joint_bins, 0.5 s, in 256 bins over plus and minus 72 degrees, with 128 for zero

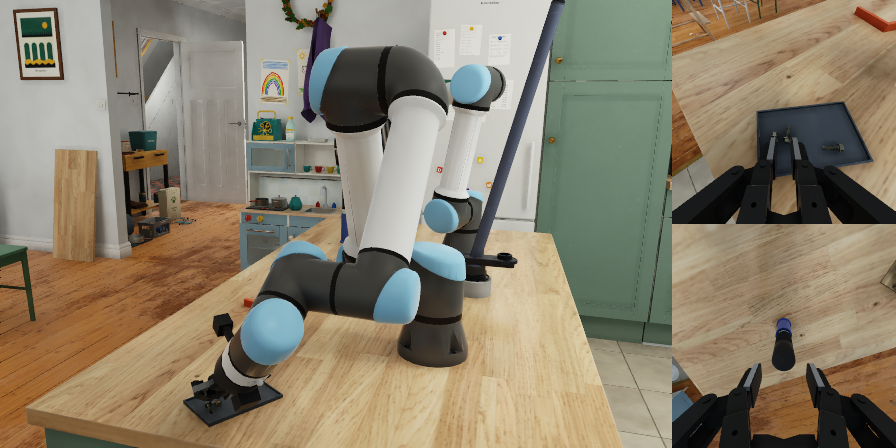R joints -21 -10 110 100 90 -1, 494 -443 275, 1 0 -100, 35 94 0, 50. L joints -85 21 118 106 53 43, 366 784 48, 56 -49 -67, -65 -76 1, 15. Camera -58 1540 522, 28 -94 -21, -96 -29 1

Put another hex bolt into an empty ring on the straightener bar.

128 128 128 128 128 128 151 130 128 128 128 128 128 45
